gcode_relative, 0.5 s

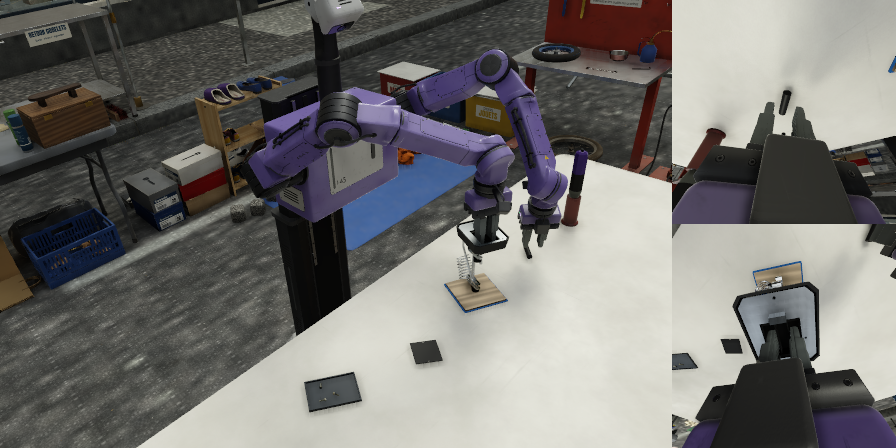R 504 52 955, 0 0 -100, 43 90 0, 19. L 508 278 819, -17 17 -97, -72 -69 1, 28. Base. Camera 1079 -856 1700, -65 52 -55, 67 74 -9

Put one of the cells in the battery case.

T1 G91 G1 X-2.0 Y-0.6 Z20.5 A0.0 B0.0 C0.3 S18.7
T2 G91 G1 X-3.1 Y2.1 Z-16.4
